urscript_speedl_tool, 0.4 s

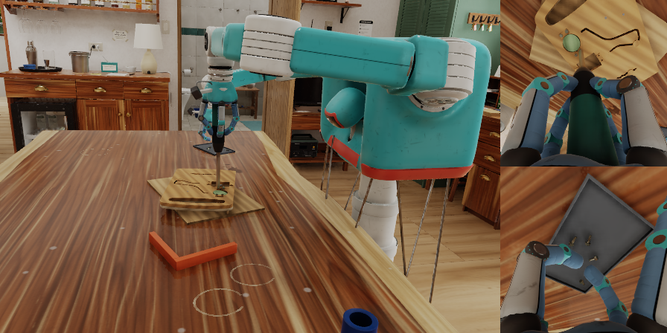R -130 370 1477, 2 100 -3, 88 0 47, 7, tips 0 -10 111, 94 0 110, 0 10 111, -95 0 110. L -68 218 974, 0 100 5, -98 1 -19, 21, tips 0 17 122, 17 0 122, 0 -16 122, -18 0 123. Base. Camera 1166, 1 30 95, 100 -5 0

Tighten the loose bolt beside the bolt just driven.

speedl(in_tool([0.000, 0.000, 0.000, 0.00, 0.00, 0.00]), a=5) # right
rq_move(240) # right
set_thumb([0.000, 0.000, 0.000]) # right
set_index([0.000, 0.000, 0.000]) # right
set_middle([0.000, 0.000, 0.000]) # right
set_ring([0.000, 0.000, 0.000]) # right
speedl(in_tool([0.003, -0.001, -0.009, 0.01, 0.00, 0.04]), a=5) # left
rq_move(244) # left
set_thumb([0.000, 0.000, 0.000]) # left
set_index([0.000, 0.000, 0.000]) # left
set_middle([0.000, 0.000, 0.000]) # left
set_ring([0.000, 0.000, 0.000]) # left
set_base([0.000, 0.000, 0.000])
